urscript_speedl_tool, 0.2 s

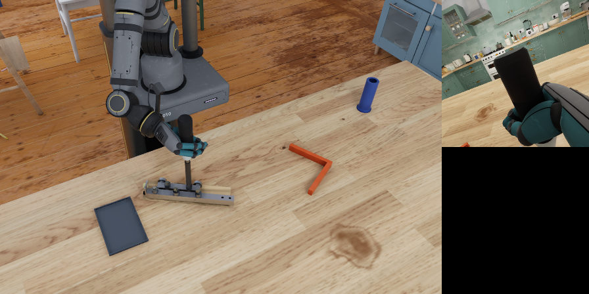R -33 669 691, 91 38 16, 16 4 -99, 0, tips 12 39 101, 18 39 103, 4 37 102. Base. Camera 846, 1 70 72, 100 -1 0

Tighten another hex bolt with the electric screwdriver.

speedl(in_tool([0.005, -0.002, -0.002, 0.00, 0.00, 0.00]), a=5)
rq_move(255)
set_thumb([0.000, 0.000, 0.000])
set_index([0.000, 0.000, 0.000])
set_middle([0.000, 0.000, 0.000])
set_base([0.000, 0.000, 0.00])
